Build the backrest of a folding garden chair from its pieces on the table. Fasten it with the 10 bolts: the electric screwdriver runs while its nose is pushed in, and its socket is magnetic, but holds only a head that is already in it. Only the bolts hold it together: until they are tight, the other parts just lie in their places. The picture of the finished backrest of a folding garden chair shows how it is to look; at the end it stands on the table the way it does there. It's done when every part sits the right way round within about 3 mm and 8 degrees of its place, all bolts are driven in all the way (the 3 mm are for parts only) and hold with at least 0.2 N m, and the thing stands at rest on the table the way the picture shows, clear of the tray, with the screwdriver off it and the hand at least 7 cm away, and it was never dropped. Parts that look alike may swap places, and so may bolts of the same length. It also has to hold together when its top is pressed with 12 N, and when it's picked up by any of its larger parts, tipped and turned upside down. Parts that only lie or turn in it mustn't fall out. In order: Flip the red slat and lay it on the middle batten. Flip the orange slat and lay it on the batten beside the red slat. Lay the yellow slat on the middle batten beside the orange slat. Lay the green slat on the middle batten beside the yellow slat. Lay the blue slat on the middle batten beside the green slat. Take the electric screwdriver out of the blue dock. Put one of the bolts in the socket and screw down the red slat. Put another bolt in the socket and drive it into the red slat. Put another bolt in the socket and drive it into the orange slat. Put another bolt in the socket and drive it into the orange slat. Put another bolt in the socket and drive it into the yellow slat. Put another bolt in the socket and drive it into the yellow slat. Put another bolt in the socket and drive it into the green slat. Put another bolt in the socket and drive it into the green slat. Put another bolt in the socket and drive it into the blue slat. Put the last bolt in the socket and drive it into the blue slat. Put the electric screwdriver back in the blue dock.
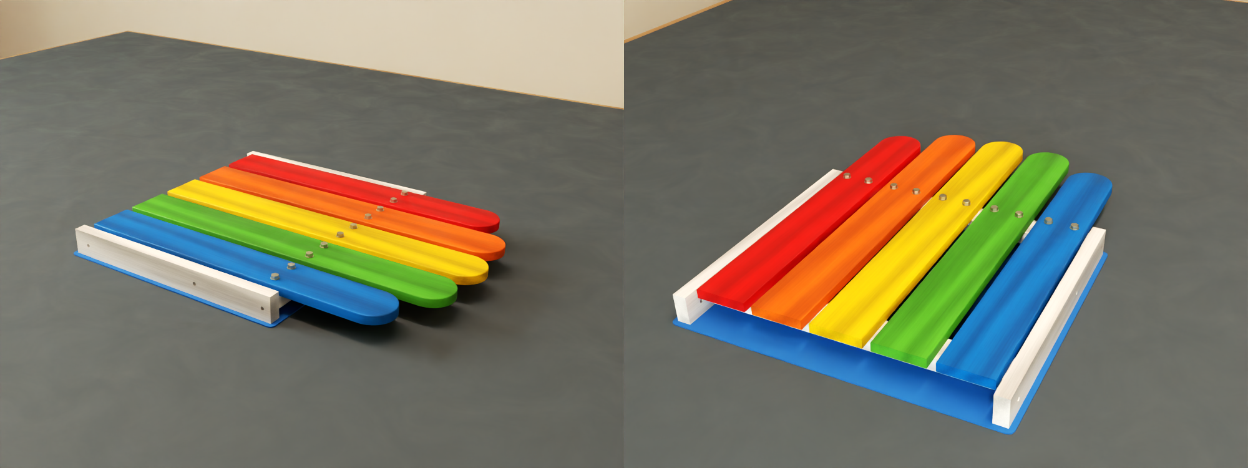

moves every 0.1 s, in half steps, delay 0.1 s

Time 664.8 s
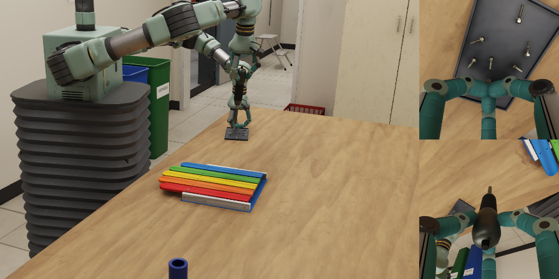C520 R531587657496598520400497495028t500475644i518510643m482510643e483537596 L537662740499600500431499428000t500506633i507496633m494496633e483570772

Rt499515493 L497508498
Rt499515493 L497504500t500498498i497502497m503503497
Rt499515493 Lt500500499i499501499m501501499
Rt499515493 Lt500503500i501499500m498499500
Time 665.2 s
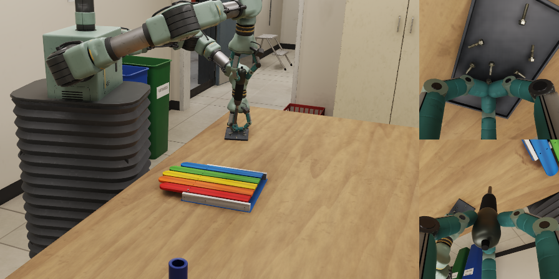C520 R531587657496598520400497495028t500475644i518510643m482510643e483537596 L537664739500600500431499428000t500507633i507496633m494496633e483571771

Rt499515493 Li501499500
Rt499515493
Rt499515493i486491492 Lm499500499
Rt499515493 Lt500503500i503499500m497499499
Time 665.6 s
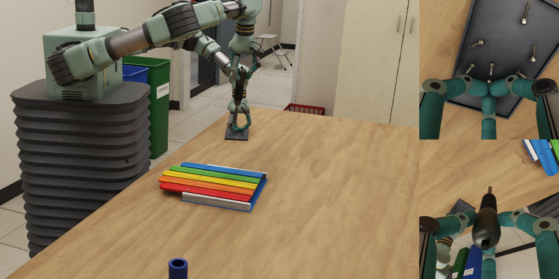C520 R531587657496598520400497495028t500475644i518510643m482510643e483537596 L537664739500600500431499428003t500509633i508495633m492495633e483571771

Rt499515493
Rt499515493
Rt499515493
Rt499515493 Lt500502500i501499500m498499500
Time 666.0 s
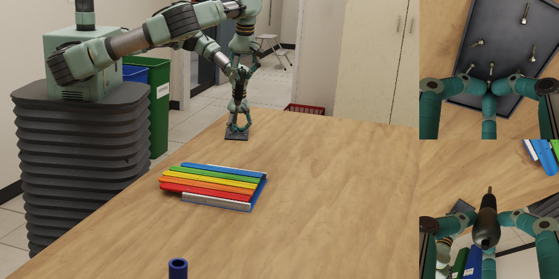C520 R531587657496598520400497495028t500475644i518510643m482510643e483537596 L537664739500600500431499428009t500513633i511494633m489494632e483571771

Rt499515493 L497492498i501499500
Rt499515493 L497486498
Rt499515493 L497472498
Rt499515493i485492492 L497466498
Rt499515493 L497464498
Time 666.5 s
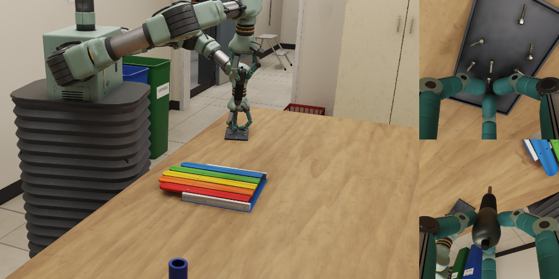C520 R531587657496598520400497495028t500475644i518510643m482510643e483537596 L537661739500600500431500428012t500514633i512493633m488493632e482569772

Rt499515493 L498472496
Rt499515493
Rt499515493 L497492498
Rt499515493
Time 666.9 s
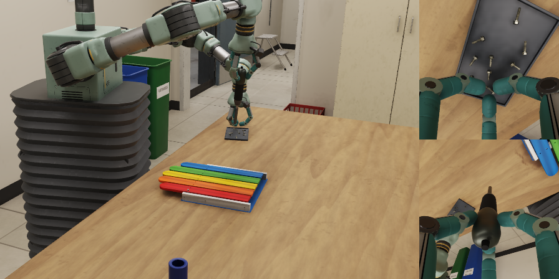C520 R531587657496598520400497495028t500475644i518510643m482510643e483537596 L537658739500600500431500428012t500514633i512493633m488493632e482568772

Rt499515493
Rt499515493
Rt499515493
Rt499515493
Rt499515493
Rt499515493
Rt499515493
Rt499515493i486491492
Rt499515493
Rt499515493
Rt499515493
Rt499515493
Rt499515493
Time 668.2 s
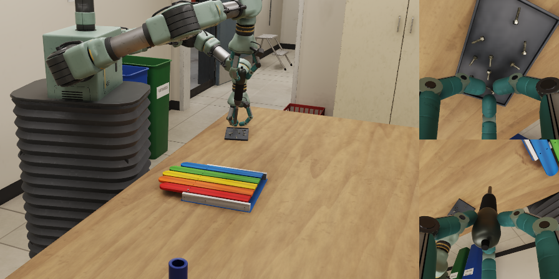C520 R531587657496598520400497495028t500475644i518510643m482510643e483537596 L537658739500600500431500428012t500514633i512493633m488493632e482567772

Rt499515493
Rt499515493
Rt499515493
Rt499515493
Rt499515493
Rt499515493
Rt499515493
Rt499515493
Rt499515493i486492492
Rt499515493
Rt499515493
Rt499515493
Rt499515493
Rt499515493
Rt499515493
Rt499515493
Rt499515493
Rt499515493
Rt499515493
Rt499515493
Rt499515493
Rt499515493
Rt499515493
Rt499515493
Rt499515493
Rt499515493
Rt499515493
Rt499515493
Rt499515493
Rt499515493
Rt499515493
Rt499515493
Rt499515493
Rt499515493
Rt499515493
Rt499515493
Rt499515493
Rt499515493
Rt499515493
Rt499515493
Rt499515493 L497496498500496500500
R493492500503500500500t499515493 L496496495500486500500
R492488501506500499500t499515493 L496496492500468500500
R490484503t499515493 L494494488499446502500
R492484501504500498500t499515493 L492494484500422503500
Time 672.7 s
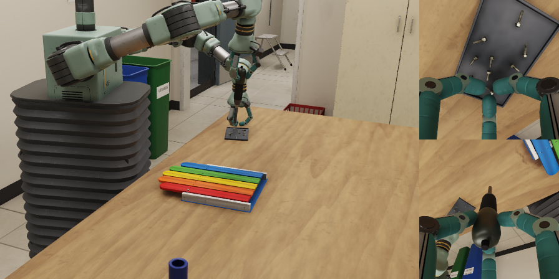C520 R531586658496598521400497495028t500475644i518510643m482510643e483537595 L536658739500600499440499420012t500514633i512493633m488493632e482568772

R490484503504500498500t499515493 L488494482502400504500
R490484500t499515493 L487494481502382504500
R491488499503500500500t499515493 L486492478502372504500
R494492498t499515493 L487494476501368506500
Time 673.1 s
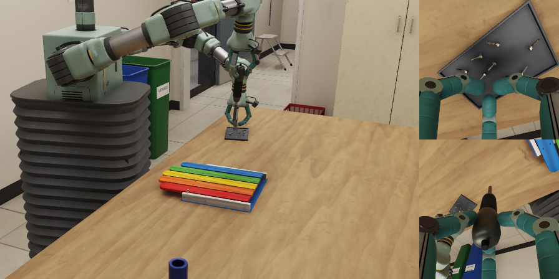C520 R530584658497597523400498495028t500475644i518510643m482510643e482536594 L535657735498600499498499400012t500514633i512493633m488493632e482569772

Rt499515493 L487496476503368507500e511508488
Rt499515493 L486498478505368506500
Rt499515493 L488498479505366506500
Rt499515493 L486502478507366507500
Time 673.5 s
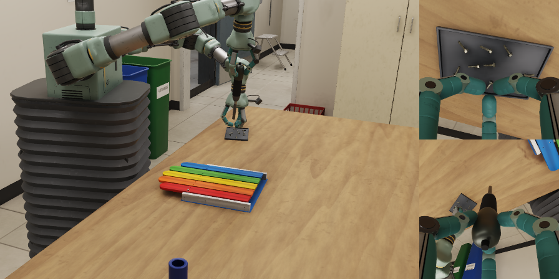C520 R530583659497597524400498495028t500475644i518510643m482510643e482535594 L533657732495600498571502430012t500514633i512493633m488493632e483570771

Rt499515493 L488502479507366507500
Rt499515493 L489502477510368507500
Rt499515493 L487504476510368507500
Rt499515493 L487502476510372507500
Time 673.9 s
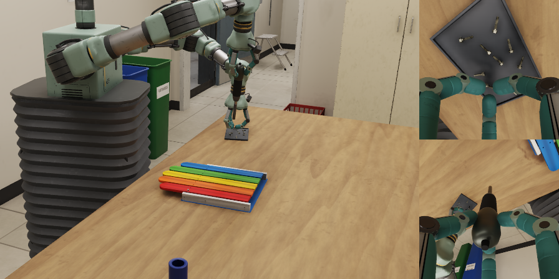C520 R530584659497597524400498495028t500475644i518510643m482510643e482535594 L531658728492600498600508505012t500514633i512493633m488493632e484573770

Rt499515493 L488504479508386506500
Rt499515493 L490502483508404506500e508510489
Rt499515493 L490502486507426505500
Rt499515493 L493500490505448503500
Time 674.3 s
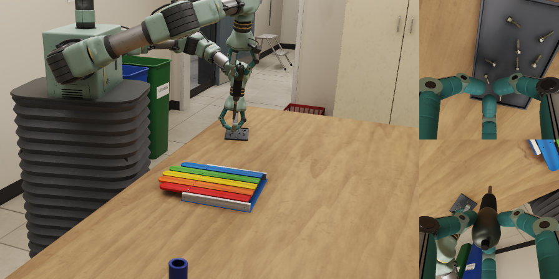C520 R530584659497597524400498495028t500475644i518510643m482510643e482535594 L530659724490599497574510567012t500514633i512493633m488493632e485575769

Rt499515493 L495498494502472501500
Rt499515493
Rt499515493 L498496499
Rt499515493m517489490
